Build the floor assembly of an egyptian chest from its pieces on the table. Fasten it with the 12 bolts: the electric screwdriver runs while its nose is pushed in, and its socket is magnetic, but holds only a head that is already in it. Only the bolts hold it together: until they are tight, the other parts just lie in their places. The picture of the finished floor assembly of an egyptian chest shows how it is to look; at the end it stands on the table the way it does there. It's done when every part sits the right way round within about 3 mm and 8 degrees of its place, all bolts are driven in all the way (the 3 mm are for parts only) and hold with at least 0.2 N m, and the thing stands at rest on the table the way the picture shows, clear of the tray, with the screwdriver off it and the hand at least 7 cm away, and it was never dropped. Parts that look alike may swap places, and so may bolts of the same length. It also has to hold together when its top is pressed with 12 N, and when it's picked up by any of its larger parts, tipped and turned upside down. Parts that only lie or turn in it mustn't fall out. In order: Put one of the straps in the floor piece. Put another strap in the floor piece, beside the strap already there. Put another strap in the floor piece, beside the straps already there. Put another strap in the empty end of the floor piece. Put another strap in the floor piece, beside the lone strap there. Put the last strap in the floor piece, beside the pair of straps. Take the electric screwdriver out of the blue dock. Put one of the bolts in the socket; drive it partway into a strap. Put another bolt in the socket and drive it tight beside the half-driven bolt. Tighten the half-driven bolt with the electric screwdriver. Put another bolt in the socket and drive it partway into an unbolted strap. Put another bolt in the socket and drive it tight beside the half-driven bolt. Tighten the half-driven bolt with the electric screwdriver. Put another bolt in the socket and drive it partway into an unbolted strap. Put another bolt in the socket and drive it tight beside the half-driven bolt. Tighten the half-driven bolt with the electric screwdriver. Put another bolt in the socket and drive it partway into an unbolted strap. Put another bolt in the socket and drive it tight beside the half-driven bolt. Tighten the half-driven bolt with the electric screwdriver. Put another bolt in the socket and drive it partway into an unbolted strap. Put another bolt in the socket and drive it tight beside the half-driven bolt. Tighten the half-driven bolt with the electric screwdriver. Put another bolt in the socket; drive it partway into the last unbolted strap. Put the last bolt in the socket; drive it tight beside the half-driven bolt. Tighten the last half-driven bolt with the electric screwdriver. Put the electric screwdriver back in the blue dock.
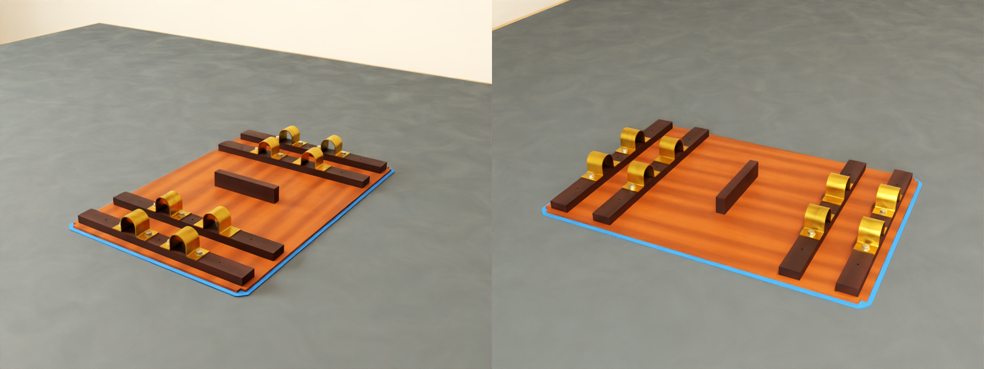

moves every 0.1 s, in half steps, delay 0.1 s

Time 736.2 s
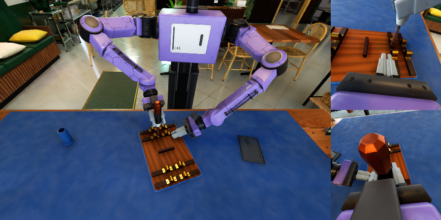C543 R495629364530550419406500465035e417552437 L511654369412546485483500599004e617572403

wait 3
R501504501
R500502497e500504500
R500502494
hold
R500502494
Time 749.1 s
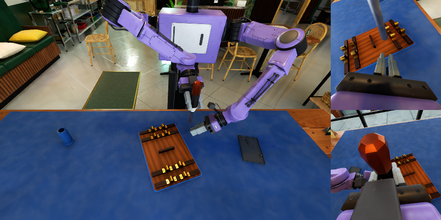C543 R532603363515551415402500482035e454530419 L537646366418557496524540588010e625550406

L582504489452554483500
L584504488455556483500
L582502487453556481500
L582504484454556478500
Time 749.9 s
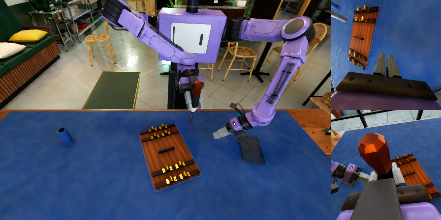C543 R532603363515551415402500482035e454530419 L565647361436577506576561524010e627541409

L581504482454556464500
L579506484458558463500
L581508485461560463500
L582506481464562460500
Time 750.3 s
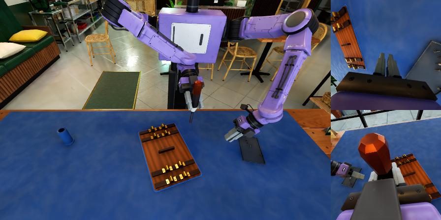C543 R532603363515551415402500482035e454530419 L578648358455589502588545482010e626535410

L585504478466564460500
L584500480471564459500
L579500481475562460500
L569506485481556463500
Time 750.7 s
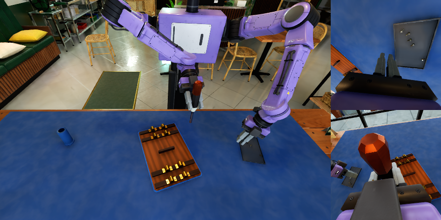C543 R532603363515551415402500482035e454530419 L592648355476597497581518444010e623530411

L555516488485544470500
L537530492492528480500
L520536495496514490500
L509534497499506496500
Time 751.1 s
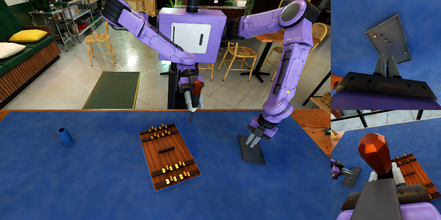C543 R532603363515551415402500482035e454530419 L601652354490599493566501425010e620531409

L503524500
L500512500
hold
hold
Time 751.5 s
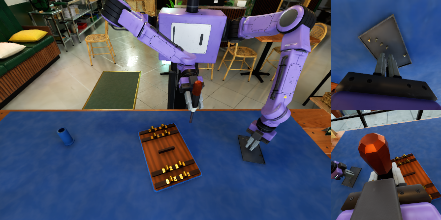C543 R532603363515551415402500482035e454530419 L602656353491599493565500424010e619534408

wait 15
L504500504
L507500507
L510502510
L508504509
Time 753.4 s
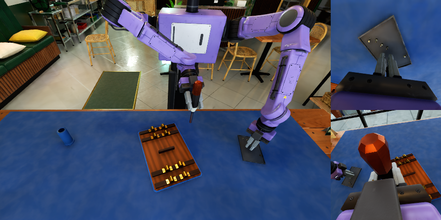C543 R532603363515551415402500482035e454530419 L603656354491599493565500424010e620533408

L506506509
L503508506
L501510504
L501510501
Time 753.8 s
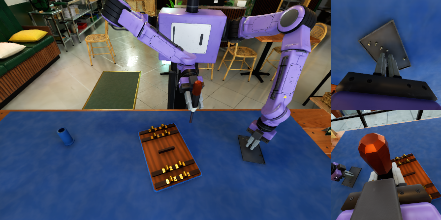C543 R532603363515551415402500482035e454530419 L604657355491599493565500424010e620534408

L501508501
L500508500
hold
hold
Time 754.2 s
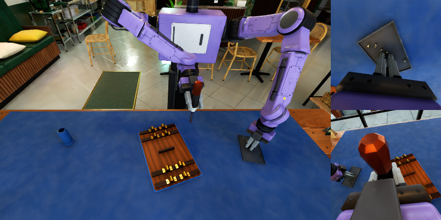C543 R532603363515551415402500482035e454530419 L604659355491599493565500424010e620535408

hold
L500498503500500500497
hold
L500498500500500500509
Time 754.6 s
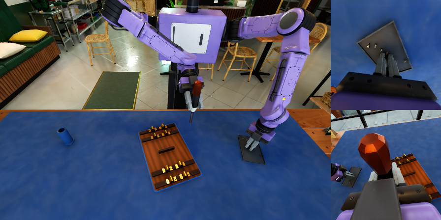C543 R532603363515551415402500482035e454530419 L604659355491599493565500424005e620535408

L500500500500500500503
hold
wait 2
L503500503
hold
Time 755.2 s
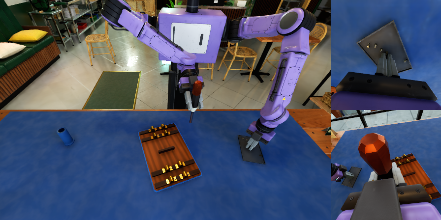C543 R532603363515551415402500482035e454530419 L604659355491599493565500424005e620535408

L504500504
L504498504
L504498504
hold
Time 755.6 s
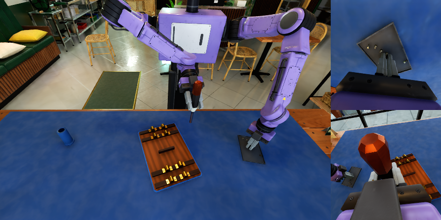C543 R532603363515551415402500482035e454530419 L604659356491599493565500424005e621535408

L501500501
L501502501
L501506501
L501508501
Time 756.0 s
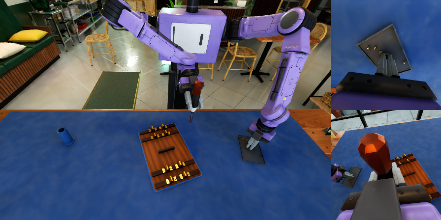C543 R532603363515551415402500482035e454530419 L605659356491599493565500424005e621535408

L500508500
L500500500
hold
hold
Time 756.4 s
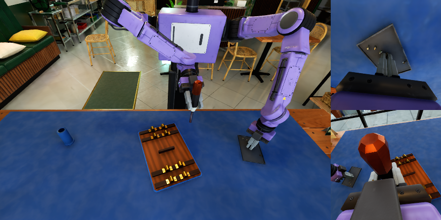C543 R532603363515551415402500482035e454530419 L605659356492599493565500424005e621535408

hold
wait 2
L500500500500500500497
hold
hold
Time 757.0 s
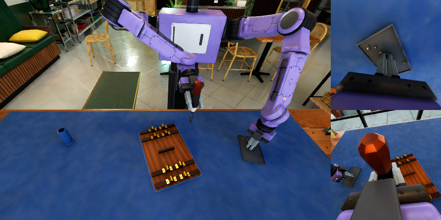C543 R532603363515551415402500482035e454530419 L605659356491599493565500424001e621535408

hold
hold
L500498503
L500494503500500500509
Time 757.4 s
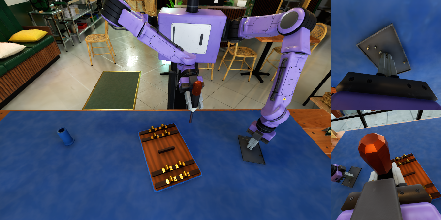C543 R532603363515551415402500482035e454530419 L605659356492599493565500424002e621535408

L499488501
L499480501500500500509
L499482501500500500509
L500488500
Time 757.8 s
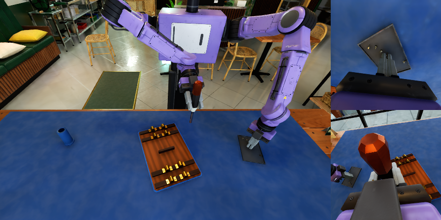C543 R532603363515551415402500482035e454530419 L605657356492599493565500424003e621533409

L500496500500500500509
hold
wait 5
L500494500
L499480501
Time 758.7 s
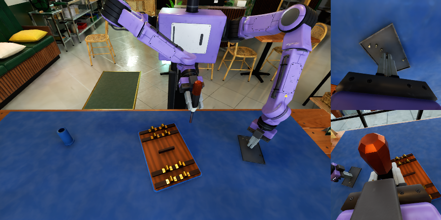C543 R532603363515551415402500482035e454530419 L605656356492599493565500424003e621533409

L496466501500496503500
L487458504500486508500
L477462508501472518500
L463474511505456528500
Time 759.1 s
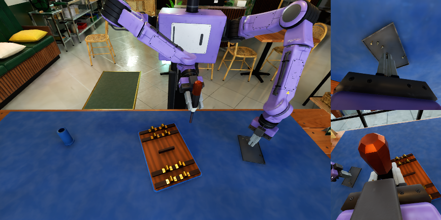C543 R532603363515551415402500482035e454530419 L603651356489599492568502427003e623528412

L450488512510446538500
L445494515512440544500
L445496515515438544500
L445494515519438545500
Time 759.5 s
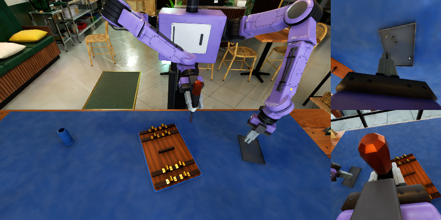C543 R532603363516551415402500482035e454530419 L595648358471595491585521452003e630530415

L448494515522438545500
L448494515526440547500
L449492514529442547500
L448492512532446547500
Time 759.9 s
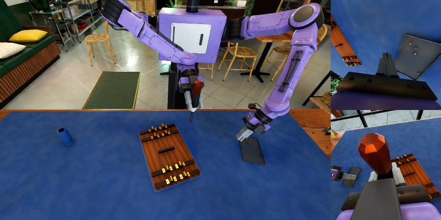C543 R532603363516551415402500482035e454530419 L586647360450586489587549489003e638536418

L448492512534448548500
L446492514536450548500
L448492515542452548500
L448490515545456548500
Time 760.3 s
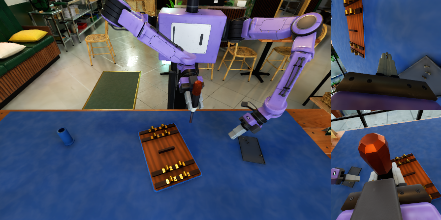C543 R532603363516551415402500482035e454530419 L577646362432572487568569526003e645545420

L449490517548458548500
L450488515548460548500
L450488515550464549500
L449488517552468550500
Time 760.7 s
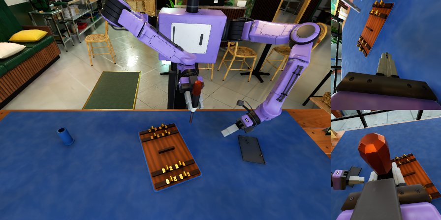C543 R532603363516551415402500482035e454530419 L569644365417554485536572559003e647553421

L449488517555472550500
L450488515556474549500
L452488514556478549500
L453488515559480549500
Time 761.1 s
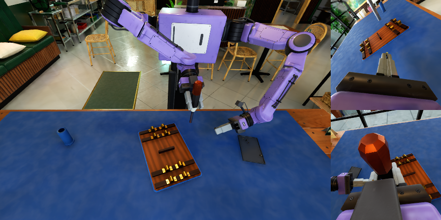C543 R532603363515551415402500482035e454530419 L560643367407533485505554584003e647562420

L453488515559484549500
L453490512556488546500
L449490511549492541500
L443490508541496533500
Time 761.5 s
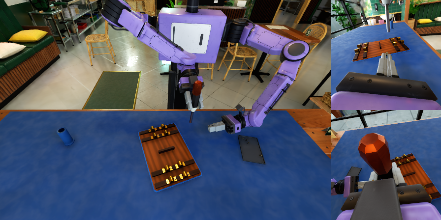C543 R532603363515551415402500482035e454530419 L552641370402512484487521597003e643570418

L438490505531498526500
L434492501520500517500
L432494497513500510500
L434496492
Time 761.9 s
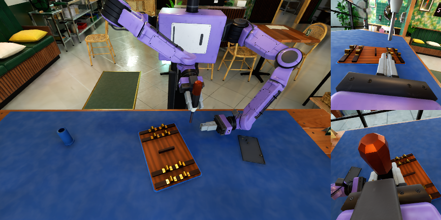C543 R532603363515551415402500482035e454530419 L541639370401500484484502599003e637575415

L439496492
L451496493
L463498494
hold
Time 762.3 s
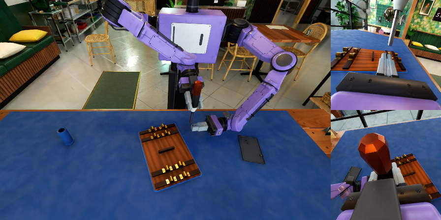C543 R532603363515551415402500482035e454530419 L531639369401499484484500599003e632577412

L492500500
hold
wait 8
L501496501
L500494503
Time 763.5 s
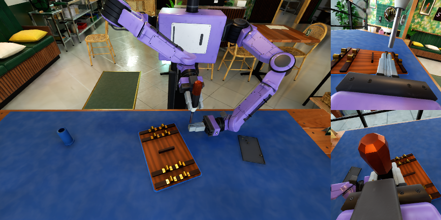C543 R532603363515551415402500482035e454530419 L529639368401499484484500599003e632577412

L500490503
L500488503
L500488500
L500488500
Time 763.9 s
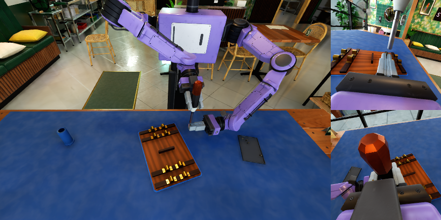C543 R532603363515551415402500482035e454530419 L529637369401499484484500599003e632576412

L499488501
L499488501
L500488500
L501490499
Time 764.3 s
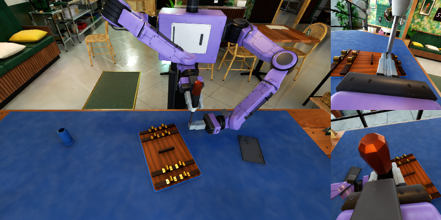C543 R532603363515551415402500482035e454530419 L529636369401499484484500599003e633575412

L503492500
L501492501
L501492501499500501509
L501494501
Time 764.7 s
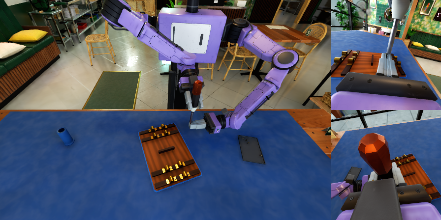C543 R532603363515551415402500482035e454530419 L530635369401500484484500599003e634574412

L501496501
hold
L501498501
hold
L503500500
L500504500
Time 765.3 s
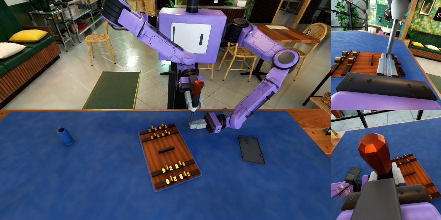C543 R532603363516551415402500482035e453530419 L530634369401499484484500599003e634574412

L499506504
L497504508
hold
hold
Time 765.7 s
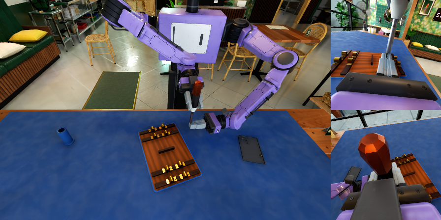C543 R532603363515551415402500482035e454530419 L530635369401499484484500599003e634575412

hold
hold
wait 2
L499500501500500500490
hold
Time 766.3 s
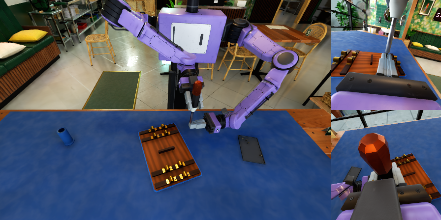C543 R532603363515551415402500482035e454530419 L530635370401499484484500599003e634575412

L500498500
L500496500
L500494500
L499492501
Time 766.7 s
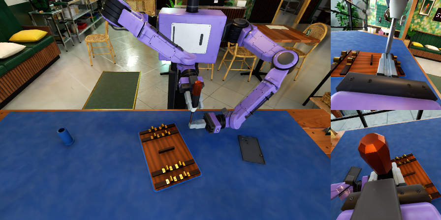C543 R532603363515551415402500482035e454530419 L529635370401499484484500599002e634575412

L500490500
L499488501
L499488501
L499486501
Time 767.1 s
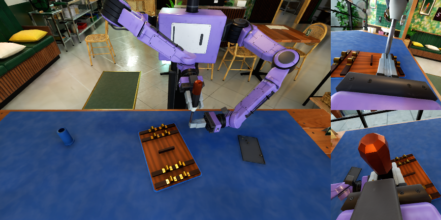C543 R532603363515551415402500482035e454530419 L529634370401500484484500599002e634574412

L499486501
L500486500
hold
hold
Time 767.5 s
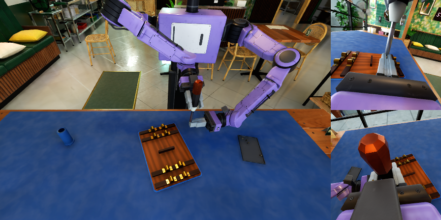C543 R532602363516551415402499482035e453529419 L530633370401500484484500599002e635573413

hold
hold
hold
L499500501
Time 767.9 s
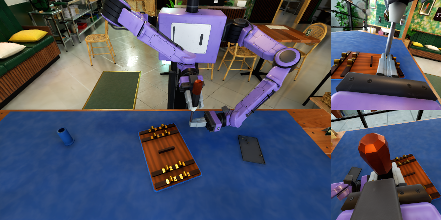C543 R532602363516551415402500482035e453529419 L529632370401500484484500599003e635573413

L499506501
hold
L499504501
hold
